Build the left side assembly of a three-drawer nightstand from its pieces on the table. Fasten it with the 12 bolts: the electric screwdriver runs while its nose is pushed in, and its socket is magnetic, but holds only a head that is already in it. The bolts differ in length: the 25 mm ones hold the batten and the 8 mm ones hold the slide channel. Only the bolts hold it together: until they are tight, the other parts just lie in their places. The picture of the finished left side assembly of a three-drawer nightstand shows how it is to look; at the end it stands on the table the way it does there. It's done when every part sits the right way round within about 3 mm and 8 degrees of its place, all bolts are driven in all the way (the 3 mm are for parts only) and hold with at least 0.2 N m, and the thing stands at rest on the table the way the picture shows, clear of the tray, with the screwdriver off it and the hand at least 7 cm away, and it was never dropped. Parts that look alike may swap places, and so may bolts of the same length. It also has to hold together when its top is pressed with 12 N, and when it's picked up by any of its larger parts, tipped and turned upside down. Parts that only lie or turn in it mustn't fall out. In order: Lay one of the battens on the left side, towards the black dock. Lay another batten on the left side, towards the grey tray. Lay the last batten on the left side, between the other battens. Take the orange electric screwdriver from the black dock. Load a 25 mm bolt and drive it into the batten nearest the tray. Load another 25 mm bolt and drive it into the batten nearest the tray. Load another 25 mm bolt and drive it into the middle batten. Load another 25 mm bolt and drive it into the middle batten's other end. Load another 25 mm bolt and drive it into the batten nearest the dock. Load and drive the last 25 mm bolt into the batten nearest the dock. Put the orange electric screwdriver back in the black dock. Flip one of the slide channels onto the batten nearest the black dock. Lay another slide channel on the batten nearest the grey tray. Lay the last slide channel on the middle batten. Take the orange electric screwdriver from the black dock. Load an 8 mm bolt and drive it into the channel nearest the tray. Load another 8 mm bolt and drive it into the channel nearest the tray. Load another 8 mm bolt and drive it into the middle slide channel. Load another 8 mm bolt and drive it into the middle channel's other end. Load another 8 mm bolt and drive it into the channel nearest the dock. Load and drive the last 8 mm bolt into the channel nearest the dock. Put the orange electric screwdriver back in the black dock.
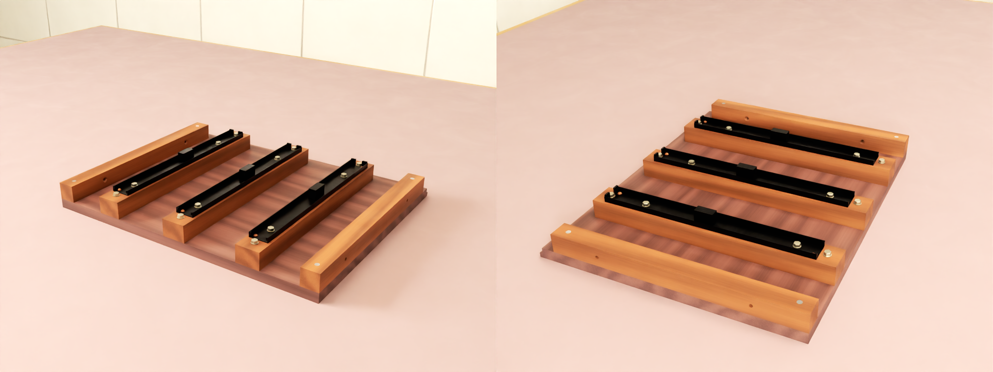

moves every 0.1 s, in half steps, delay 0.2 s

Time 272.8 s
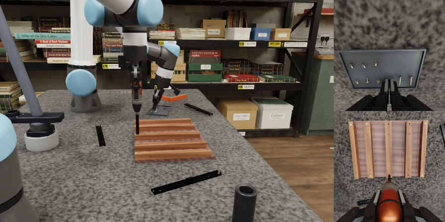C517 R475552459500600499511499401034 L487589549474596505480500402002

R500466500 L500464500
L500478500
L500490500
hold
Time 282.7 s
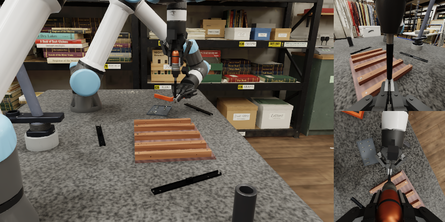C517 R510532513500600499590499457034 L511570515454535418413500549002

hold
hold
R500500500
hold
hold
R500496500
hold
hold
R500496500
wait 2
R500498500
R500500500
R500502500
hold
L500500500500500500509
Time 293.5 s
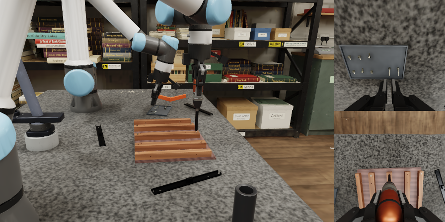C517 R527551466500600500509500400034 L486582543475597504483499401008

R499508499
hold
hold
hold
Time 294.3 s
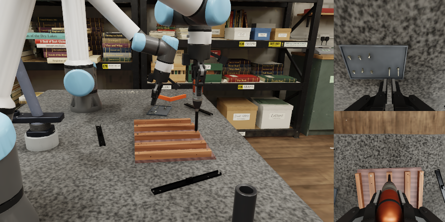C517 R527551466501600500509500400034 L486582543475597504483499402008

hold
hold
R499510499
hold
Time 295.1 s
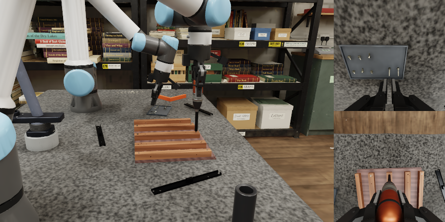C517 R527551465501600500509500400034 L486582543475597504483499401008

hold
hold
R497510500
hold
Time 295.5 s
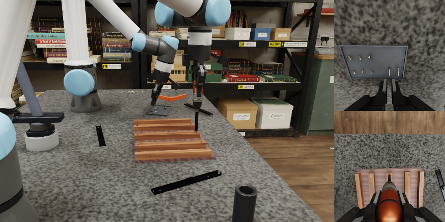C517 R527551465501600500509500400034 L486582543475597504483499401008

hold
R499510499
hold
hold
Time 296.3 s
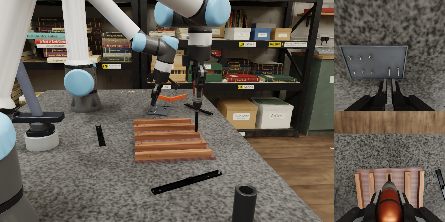C517 R527552466501600500509500400034 L486583543475597504483499401008

L501528499
L500522500
L500512500
L500504500
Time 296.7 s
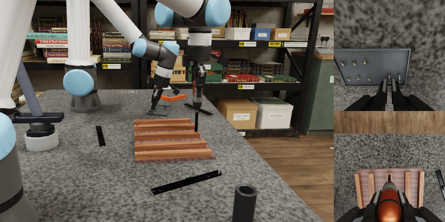C517 R527552465501600500509500400034 L486588543473596506480500402008

hold
R499510499
L500502500500500500495
hold
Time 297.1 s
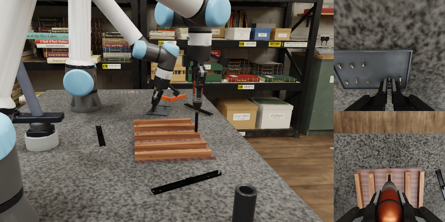C517 R527552465501600500509500400034 L486590543474596506480500402008

hold
R497510500
hold
hold
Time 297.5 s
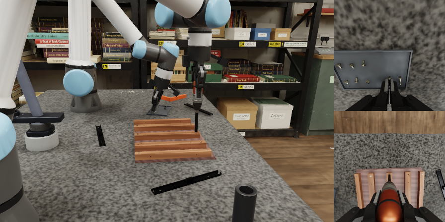C517 R527552465501600500509500400034 L486590543474596505480500402002

hold
R499510499
hold
hold
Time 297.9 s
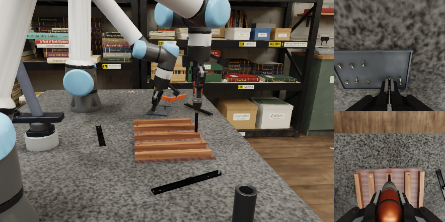C517 R527552466501600500509500400034 L486590543474596506480500402002

hold
hold
hold
R499510499
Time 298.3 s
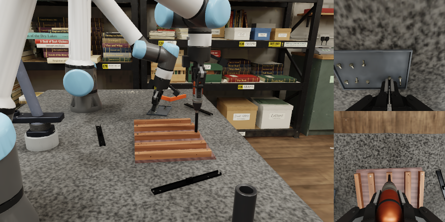C517 R527552466501600500509500400034 L486590543474596506480500402002

hold
hold
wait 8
R500504500499496501500 L497496500
R500498500499492501500 L497486500
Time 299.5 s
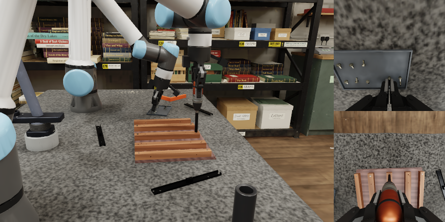C517 R527552465500600500509500400035 L486590543474596506480500402002

R500480500500492500500 L500470500
R500462500500496500500 L501456501
R500462500 L500460500
R500480500 L500472500
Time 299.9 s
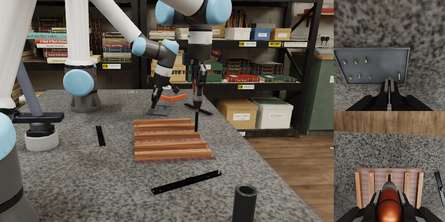C517 R527550466500600500514500401035 L486585543474596506480500402002

L500486500
hold
hold
hold
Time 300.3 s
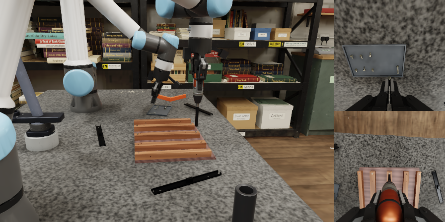C517 R527546466500600499514499401035 L486580543474596506480500402002

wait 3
R499494501 L501500499497502500500
R499484504 L504496496493508502500
R495470517 L508488494483518504500
R486456539500502500500 L515480492469530507500
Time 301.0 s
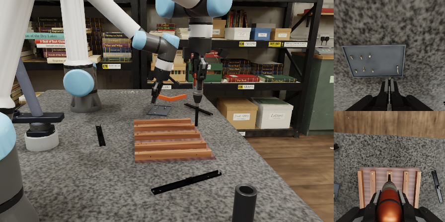C517 R527545466500600499514499401035 L486580543474596504479499402002

R477448561 L521476486458540508500
R473446578500502500500 L526472483449548505500
R469454585500502500500 L527470482443552503500
R465468592500502500500 L530470482441552500500
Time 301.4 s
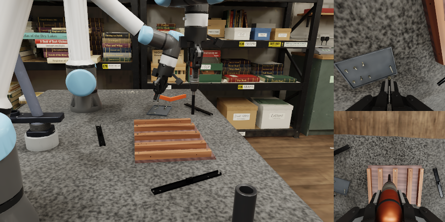C517 R523536476500600499512499401035 L490576541469594489456475414002

R464482597500504500500 L532476480439550496500
R464488597 L534482477437548492500
R466490591501502501500 L537488477436546487500
R471492576 L538494476436544485500
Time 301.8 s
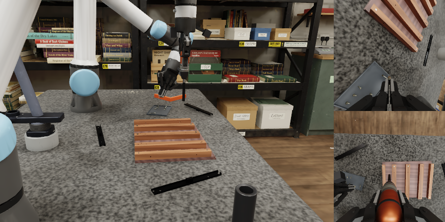C517 R516530496501600498510498401035 L496570536462585463428448454002

R479494559 L538496476434542480500
R486496539 L538496476434538478500
R491498522500502500500 L538496476434534475500
L540496474432530471500
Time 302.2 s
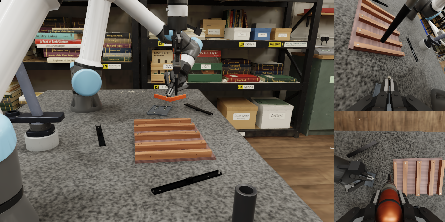C517 R510529511500600499510499400035 L505568531457568441414450505002

R500498503 L537496474433526469500
L531500469436524469500
L518506460446518473500
L496514453468508485500
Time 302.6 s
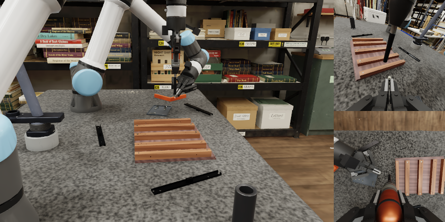C517 R509529513500600499509499400035 L513567526455545423411482542002

L484518458488502495500
L484514470497500500500
L489506482
L494502492
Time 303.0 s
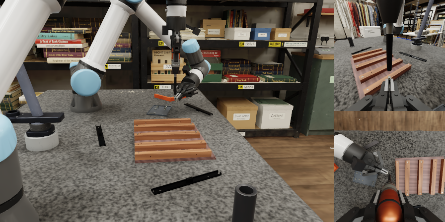C517 R509529513500600499509499400035 L512570517454534418413500549002

hold
hold
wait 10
R500504500
R501510501
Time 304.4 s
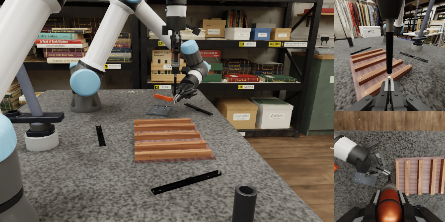C517 R509529513500600499509499400035 L511570515454534418413500549002

R501512501
R500510500
R500508500
R500506500501498499500
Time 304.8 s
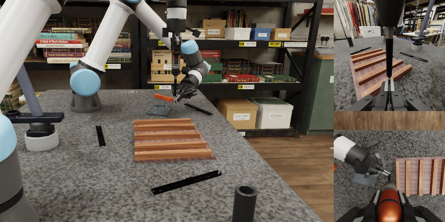C517 R509531513500600499509499400035 L511570515454534418413500549002

R500504500500486500500
R500502500500472500500 L500498500
R500502500500464500500
R500500500501462499500
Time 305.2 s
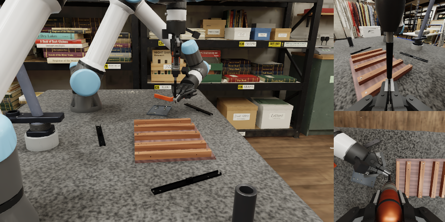C517 R509532513500600499516499401035 L511571515454534418413500549002

R500500500500462500500
R500500500500464500500
R500502500501464501500
R500500500501464501500
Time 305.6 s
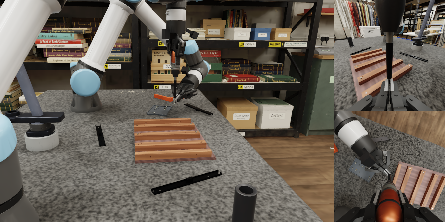C517 R509532513500600499543499410035 L511570515454534418413500549002

R500500500500464500500
R500498500501462499500
R501498499501462501500
R501498499501464501500
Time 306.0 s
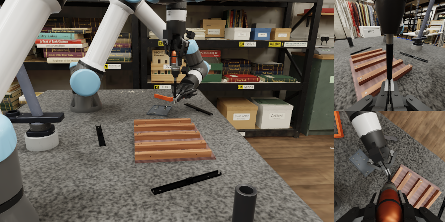C517 R509532513500600499563499422035 L511570515454534418413500549002

R500498500500464500500
R500498500500464500500
R501498501500464500500
R500498500500466500500
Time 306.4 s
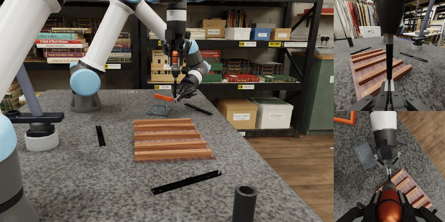C517 R509532513500600499584499446035 L511570515454534418413500549002

R500498500500488500500
R500498500500512500500
R500498500500514500500
hold
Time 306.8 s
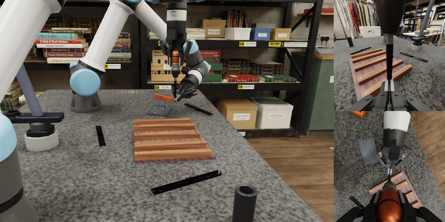C517 R510532513500600499591499459035 L511570515454534418413500549002

R500498500500502500500
hold
hold
R500500500
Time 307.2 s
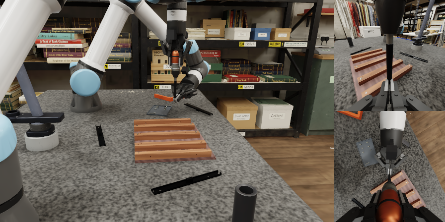C517 R509532513500600499589499455035 L511570515454534418413500549002

hold
hold
R500498500
R500496500
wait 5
R500498500
R500500500
hold
R500500500
L500500500500500500514
L500500500500500500509
hold
hold
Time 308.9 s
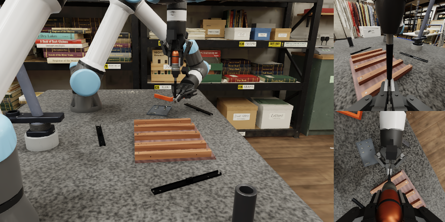C517 R509532513500600499589499455035 L511570515454534418413500549003

hold
hold
hold
hold
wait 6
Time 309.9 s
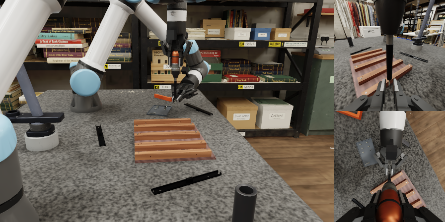C517 R509533513500600499589499455035 L511570515454534418413500549015

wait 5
L505498507
L509494517
L513488533509498505500
L512484546519494512500
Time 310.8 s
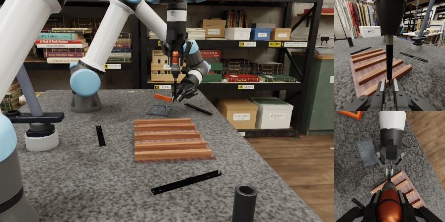C517 R509533513500600499589499455035 L512570516454534418413500549015

R497498492500504500500 L496490543535486521500
R492500479500508500500 L473502530551480533494
R483500460501514499500 L460508520561472537500
R473504438500522500500 L456510519563468535500
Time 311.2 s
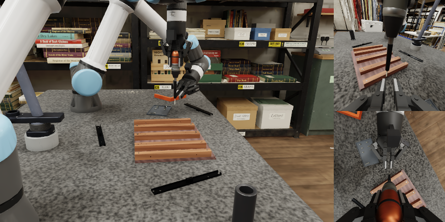C517 R509533512500600499589499454035 L513568524455541421411485543015

R465502422500528500500 L456508519562466532500
R462504414500532500500 L457508518561462531500
R462502408500534500500 L458508519561460528500
R462502406499534501500 L457508520561458525500
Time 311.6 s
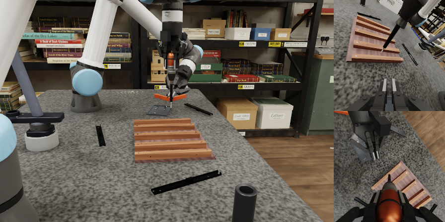C517 R504534500500600499580499441034 L504570529457561434415448508008

R460502407499534501500 L457510520561454523500
R460502410497532500500 L458512519559452518500
R462502408497532500500 L460514517557450514500
R460502407499534501500 L460516517557448511500
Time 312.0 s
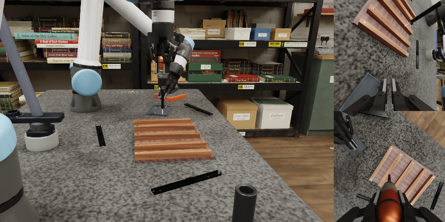C517 R496535480500600500563500422034 L495572533461578451433440457008

R460502407500534500500 L467522516557446509500
R459502409499534499500 L475526513554446506500
R460502410497534500500 L485528508544452502500
R462504414499532501500 L493528505537460498500
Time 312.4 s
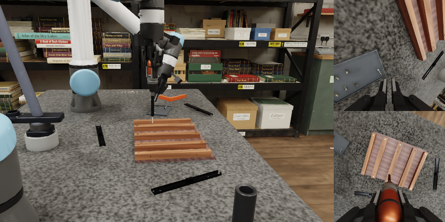C517 R487536459500600500541500409034 L487576537468590472464461415008

R470512429499528501500 L499522501527472497500
R479520451497524500500 L500514500517482499500
R489522474497518500500 L500508500508492500500
R497520492500512500500
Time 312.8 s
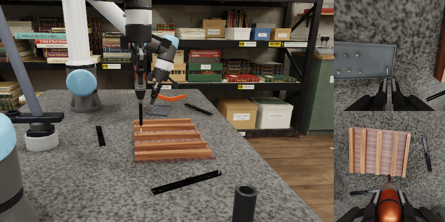C517 R479538441500600500519500402034 L485581538473595488493486401008

R500512500 L499500499
hold
R500498500
hold
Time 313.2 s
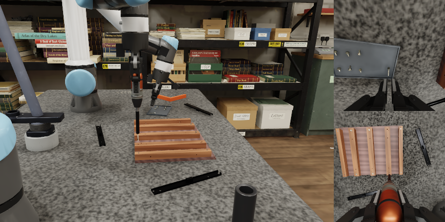C517 R478542438500600500509500400035 L485582538473596491497490401008

hold
hold
hold
hold
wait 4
